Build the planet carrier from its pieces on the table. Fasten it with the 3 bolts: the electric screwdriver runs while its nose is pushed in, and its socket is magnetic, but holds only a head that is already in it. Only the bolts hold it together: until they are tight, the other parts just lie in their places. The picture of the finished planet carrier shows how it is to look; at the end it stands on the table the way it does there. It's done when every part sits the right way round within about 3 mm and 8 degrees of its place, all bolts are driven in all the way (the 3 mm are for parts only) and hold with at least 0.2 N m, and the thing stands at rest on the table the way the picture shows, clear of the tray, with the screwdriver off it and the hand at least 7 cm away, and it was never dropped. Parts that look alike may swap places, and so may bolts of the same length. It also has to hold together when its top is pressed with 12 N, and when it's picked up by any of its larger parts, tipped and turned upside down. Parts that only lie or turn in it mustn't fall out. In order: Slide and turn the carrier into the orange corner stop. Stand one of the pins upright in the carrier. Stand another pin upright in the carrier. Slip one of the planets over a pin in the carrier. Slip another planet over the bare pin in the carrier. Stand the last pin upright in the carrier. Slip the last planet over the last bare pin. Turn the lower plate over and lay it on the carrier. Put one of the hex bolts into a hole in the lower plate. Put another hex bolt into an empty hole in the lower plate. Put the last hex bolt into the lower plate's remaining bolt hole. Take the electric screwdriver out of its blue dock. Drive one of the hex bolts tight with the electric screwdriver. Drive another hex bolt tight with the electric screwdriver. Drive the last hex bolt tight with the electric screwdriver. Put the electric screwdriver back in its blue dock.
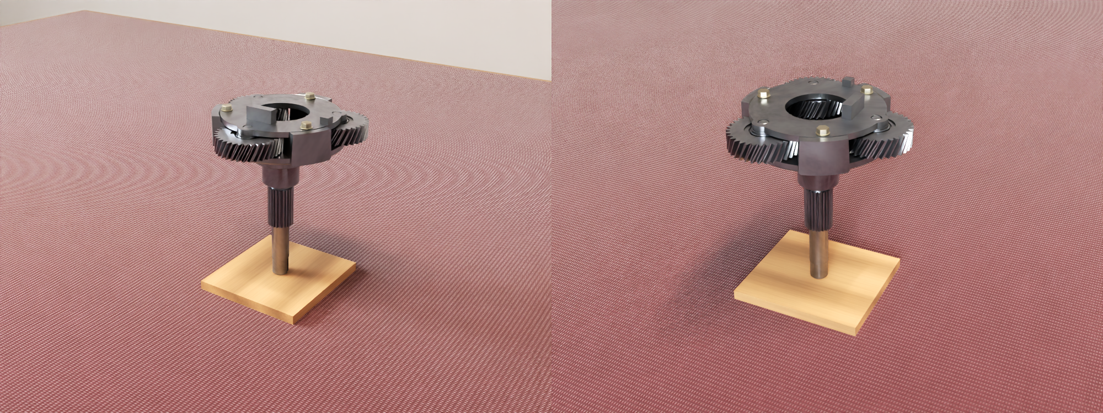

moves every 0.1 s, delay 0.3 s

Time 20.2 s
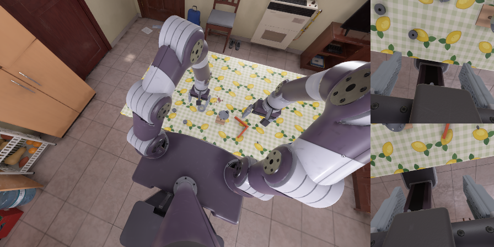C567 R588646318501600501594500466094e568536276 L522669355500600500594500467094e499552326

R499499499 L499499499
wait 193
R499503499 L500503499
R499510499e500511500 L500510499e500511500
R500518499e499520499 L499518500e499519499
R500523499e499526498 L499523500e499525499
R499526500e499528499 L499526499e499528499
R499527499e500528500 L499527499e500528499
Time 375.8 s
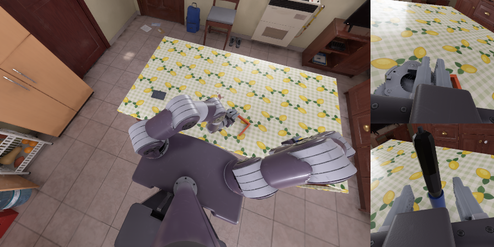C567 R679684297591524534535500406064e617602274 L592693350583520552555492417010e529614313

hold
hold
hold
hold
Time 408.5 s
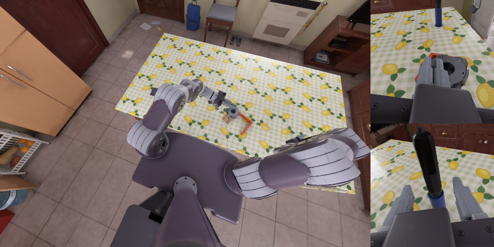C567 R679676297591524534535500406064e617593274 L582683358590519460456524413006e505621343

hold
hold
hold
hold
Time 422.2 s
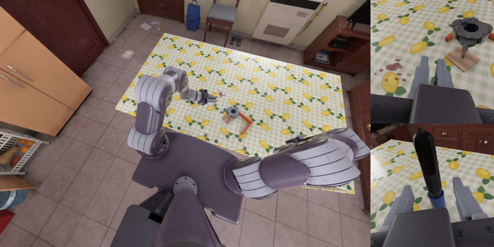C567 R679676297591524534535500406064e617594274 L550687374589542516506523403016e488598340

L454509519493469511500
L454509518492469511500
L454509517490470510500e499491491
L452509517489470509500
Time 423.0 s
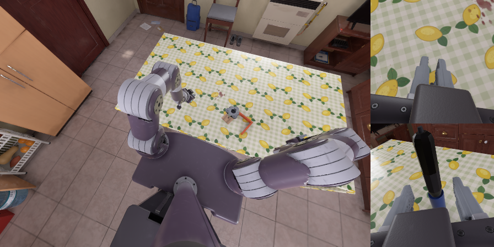C567 R679675297591524534535500406064e617593274 L510696391534574559576516437014e483588334

L451508514485484504500
L456507513486487503500e483501523
L458506513488489502500e483497533
L461506511490491501500e482495539
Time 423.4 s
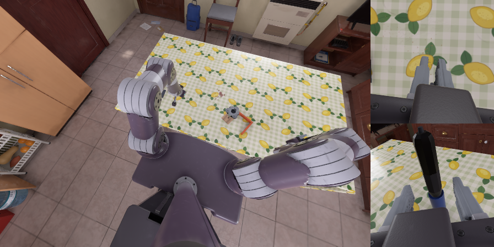C567 R679675297591524534535500406064e617593274 L488700397510588547591511461014e476588340

Re498501500 L464506509491492501500e481498533
L466505508491493500500
L461506509490492500500
L455506512489490500500
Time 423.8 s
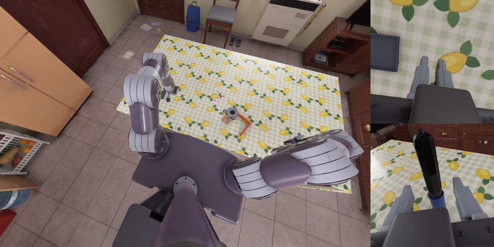C567 R679682297591523534535500406064e617600274 L473711402501595531596508473014e469593354

L452507514488489500500
L452507515488489499500
L457508514490491499500e475534507
L463509511493492499500
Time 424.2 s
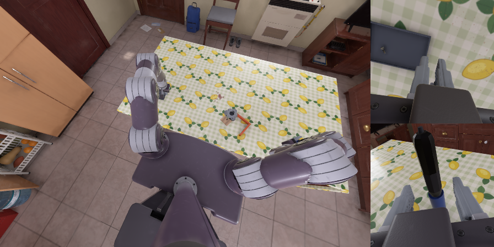C567 R679683297591524534535500406064e617601274 L455714407499599516599503485014e458602358

L475510506496495500500
L488509503
L497509500
hold
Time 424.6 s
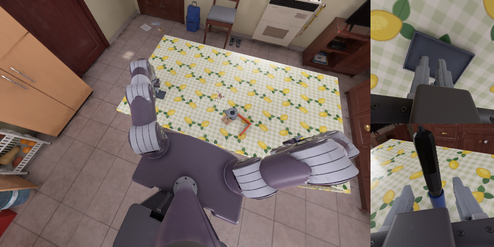C567 R679681297591524534535500406064e617598273 L438716412500600502600500498014e450614359

L500500500500500500500
hold
hold
L500499499
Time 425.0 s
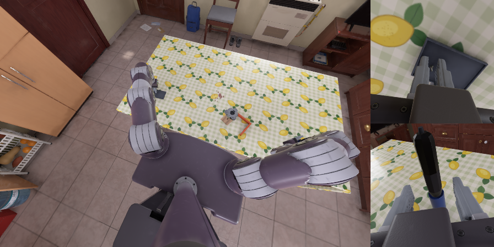C567 R679681297591524534535500406064e617599273 L436719412500600501600500498014e449618359

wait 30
L500500499
L500502499500501500503
L500503499500502500500
L500504499500502500497
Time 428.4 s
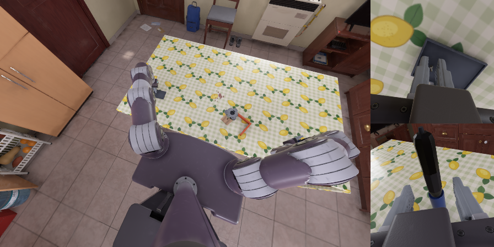C567 R679681297591524534535500406064e617599273 L437719412500600501600500498014e449618359

L500504499
L500504499
L500504499
L500504499
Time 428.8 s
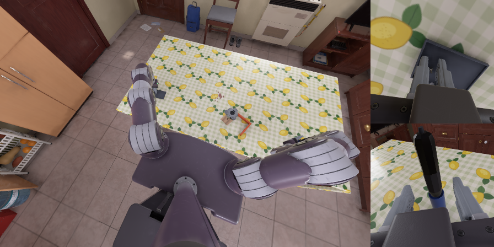C567 R679681297591524534535500406064e617599273 L437721412500600500600500496014e449621359

L500503499
L500503499
L500499499
hold
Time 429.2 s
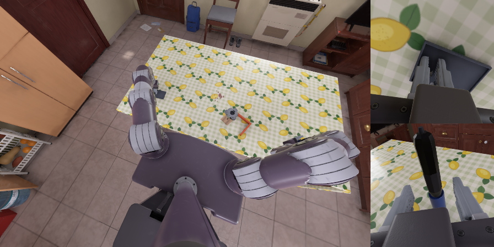C567 R679681297591524534535500406064e617599273 L437723412500600500600500496014e449623359

hold
hold
hold
hold
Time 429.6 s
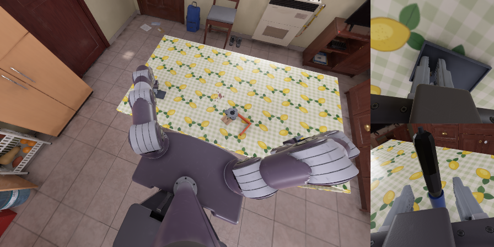C567 R679681297591524534535500406064e617599273 L437723412500600500600500496014e449623358

L500499499500500500487
hold
hold
hold
hold
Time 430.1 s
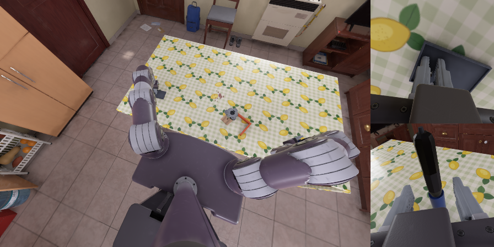C567 R679681297591524534535500406064e617599273 L437723412500600500600500496006e449623359

L499497499
L499494499
L500492499
L500490499
L500488499
L500488499
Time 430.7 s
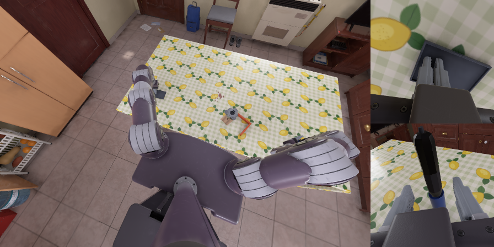C567 R679681297591524534535500406064e617599273 L437721412500600501600500496006e449620359

hold
hold
L499499499
hold
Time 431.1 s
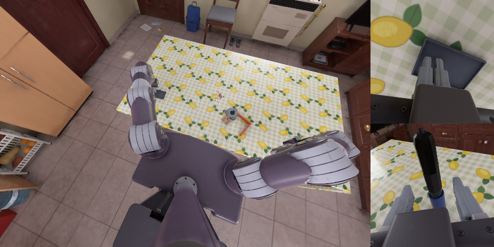C567 R679681297591524534535500406064e617599273 L437717412500600501600500496006e449616359

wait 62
L501498499
L503494498501501500500
L507492496502502500500
L514492493503503501500
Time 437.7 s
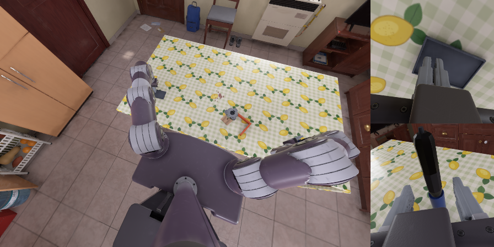C567 R679681297591524534535500406064e617599273 L437717412500600500600500496006e449616359

L523492489504504501500
L532492484507506501500
L540491481509509501500
L545489480511510501500
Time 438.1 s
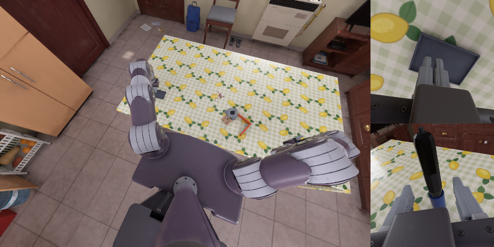C567 R679681297591524534535500406064e617599273 L441714410499600504600501492006e453606359

L547489479512511500500
L549489479513512500500
L548489480514512499500
L549489479514512499500
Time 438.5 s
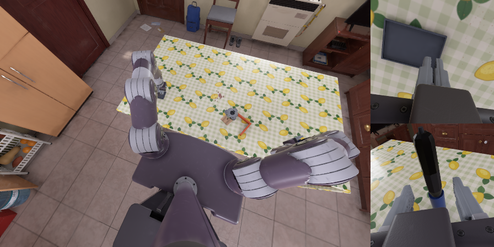C567 R679681297591524534535500406064e617599273 L459711403498598520598506480006e464592357

L551489478515513498500
L551489479516514497500
L551488479515516495500
L551488479515519494500
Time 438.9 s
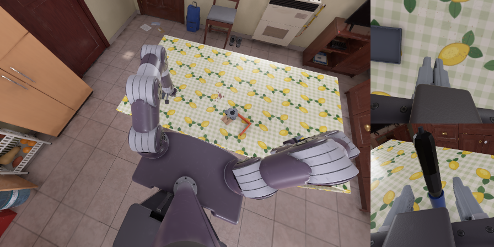C567 R679681297591524534535500406064e617599274 L480706394503592540593512465006e477585351

L552489478515522493500
L553489477515525492500
L552488477514527490500
L552488475513529489500
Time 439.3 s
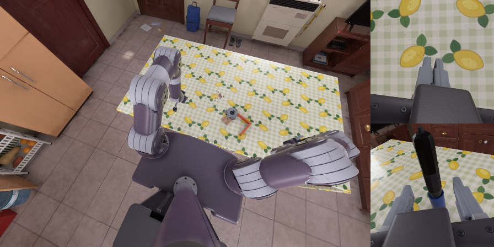C567 R679681297591524534535500406064e616599274 L502701385521580557582517446006e489586345

L552488474511531488500
L552488473510531487500
L552488472508531486500
L552488472507531486500
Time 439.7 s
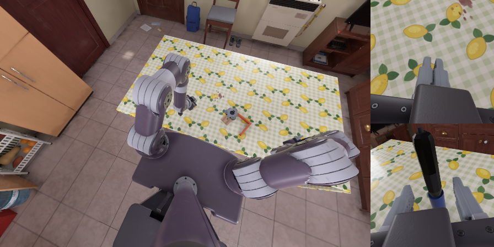C567 R679681297591524534535500406064e616599274 L525695375553563557558522422006e495590343

L551487471505530486500
L550487471503528486500
L548488472502527487500
L546488472501525488500
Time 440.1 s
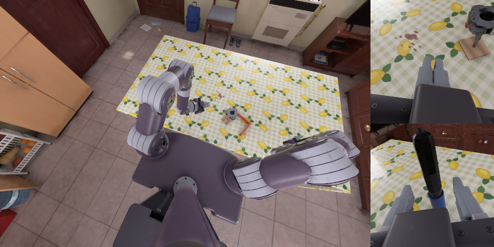C567 R679681297591524534535500406064e616599274 L549690363584544532523525406006e499596342

L541491474500522489500
L534498478500517492500
L524504485500511495500
L512508493500505498500
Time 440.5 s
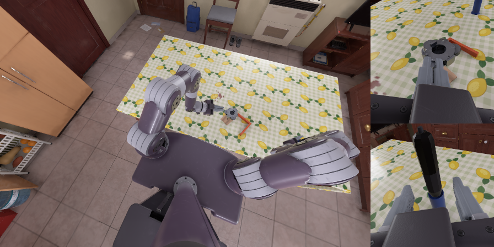C567 R679681297591524534535500406064e616599274 L570685350596527499492526404006e507603341

L503509498
L499505500500500500500
hold
hold
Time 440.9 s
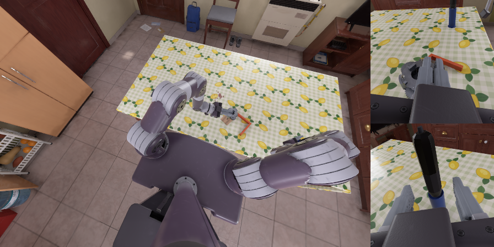C567 R679681297591524534535500406064e616599274 L578687345597520485480526406006e510609340

L499500500
hold
hold
hold
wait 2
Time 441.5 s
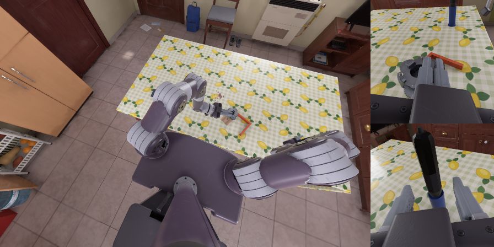C567 R679681297591524534535500406064e616599274 L579688345597520486480526406006e511609340

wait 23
L498501499
L498503498
hold
hold
hold
hold
hold
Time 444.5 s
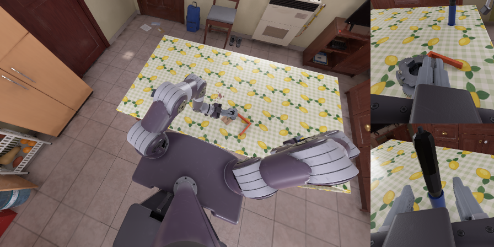C567 R679681297591524534535500406064e616599274 L578689345597520486480526406006e511610340

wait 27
L499500500
hold
L499501499
L499501499
hold
hold
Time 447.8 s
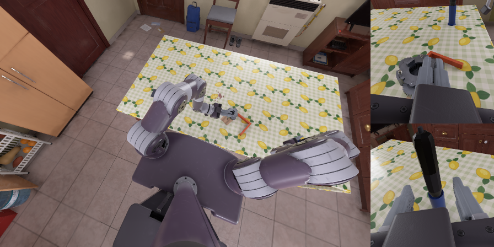C567 R679681297591524534535500406064e616599274 L578689345597520485480526406006e511611340

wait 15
L499500499
hold
L499500500
hold
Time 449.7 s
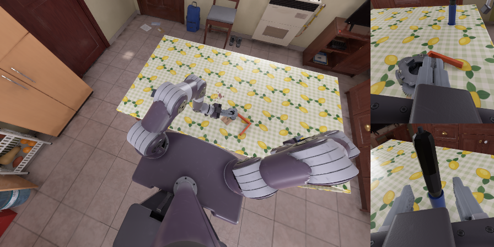C567 R679681297591524534535500406064e616599274 L578690345597520486480526406006e511611340

L498500500500500500514
L498499499500500500504
L499499499
hold
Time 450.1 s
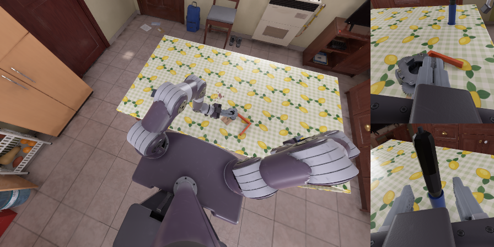C567 R679681297591524534535500406064e616599274 L578690345597520485480526406019e511612340

hold
hold
hold
hold
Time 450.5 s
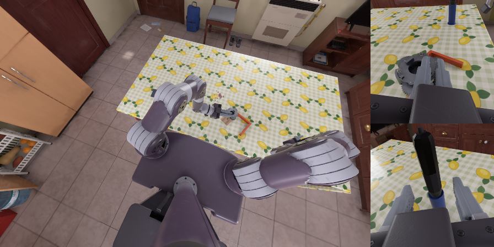C567 R679681297591524534535500406064e616599274 L578690345597520485480526406010e511612340

hold
hold
hold
hold
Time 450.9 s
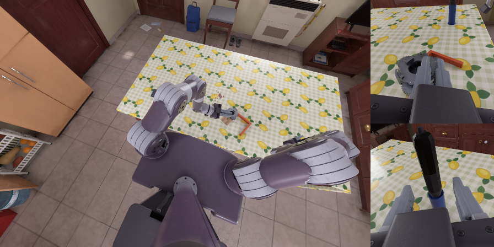C567 R679681297591524534535500406064e616599274 L578690345597520485480526406010e511612340

hold
hold
hold
hold
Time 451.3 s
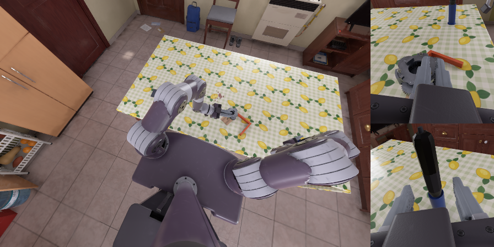C567 R679681297591524534535500406064e616599274 L578690345597520485480526406010e511612340

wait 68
L496496499
L492492498
L491491499499497503500
L491492500498493508539
L491494500495487514500
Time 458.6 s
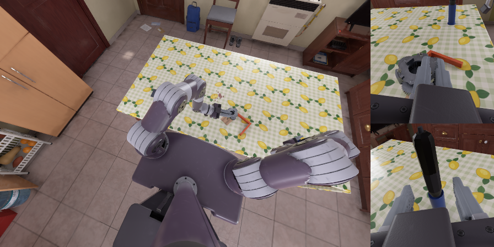C567 R679681297591524534535500406064e616599274 L577689345597521486480526405010e510610340

L492497501492481520540
L491499501490478522540
L490499501489477522540
L490498501489478520500
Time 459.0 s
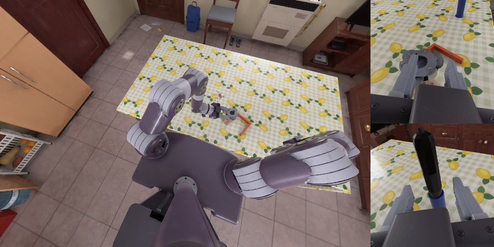C567 R679681297591524534535500406064e616599274 L574686345592539501494516401054e512596336

L490497501489480517500
L490494500493486512500
L491492499497494506500
L493495499
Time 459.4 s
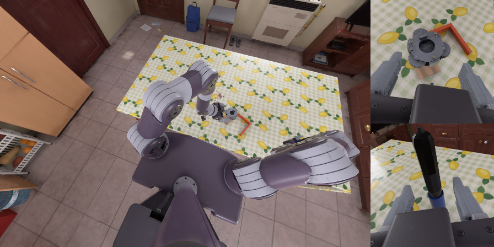C567 R679681297591524534535500406064e616599274 L570686346574565519524502403094e516581326

L497498499
hold
hold
hold
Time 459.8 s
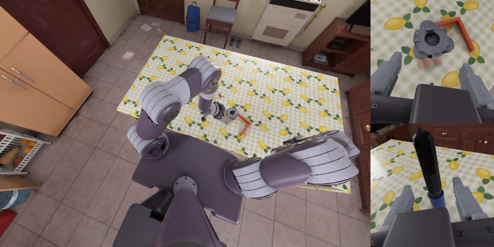C567 R679681297591524534535500406064e616599274 L567684346569569521529500404094e515577324

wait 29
R502500500
R506501502
R512503505
R519505508
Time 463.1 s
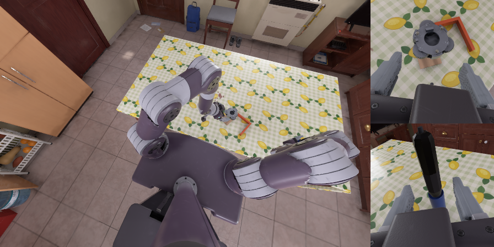C567 R680681297591524534535500406064e616599274 L567684346569569521529500404094e515577324

R524507509
R526507509
R522505508
R517503506
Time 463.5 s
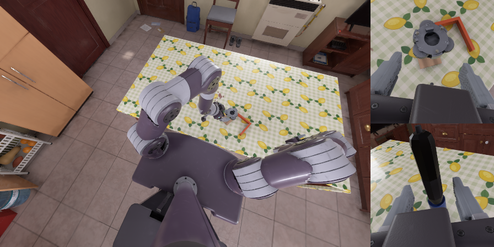C567 R688684301591523534535500406064e619603275 L567684346569569521529500404094e515577324

R512502505
R508502503
R505500501
R501499500
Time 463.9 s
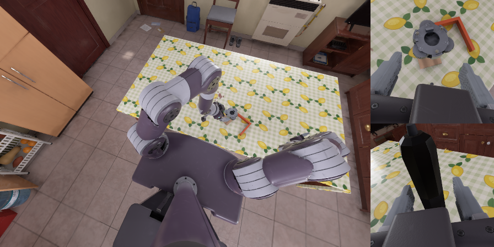C567 R696687304591523534535500406064e620608276 L567684346569569521529500404094e515577324

hold
hold
R499498500500500500460
R499498500500500500460
R499498499500500500460
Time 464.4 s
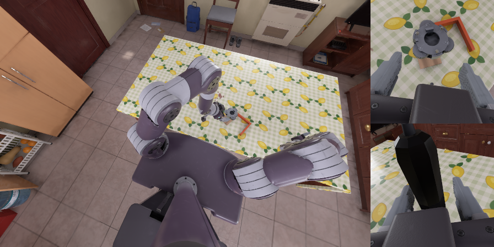C567 R698687305591524534535500406064e621608276 L567684346569569521529500404094e515577324

R499499499500500500490
R499497499500500500490
R499493499500500500490
R499486499
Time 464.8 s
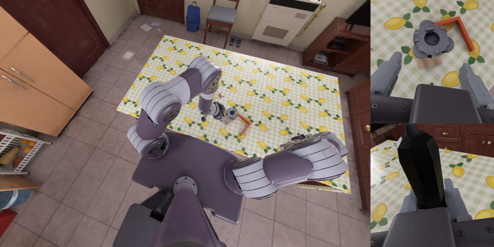C567 R698687305591524534535500406039e621608276 L567684346569569521529500404094e515577324

R499475499
R498467499
R499462499
R500460500
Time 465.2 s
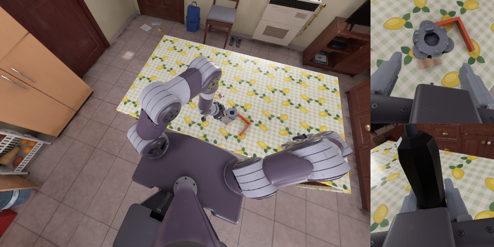C567 R697682304591524534535500406039e620603275 L567684346569569521529500404094e515576324

R500460500
R499464500
R499473500
R500483500
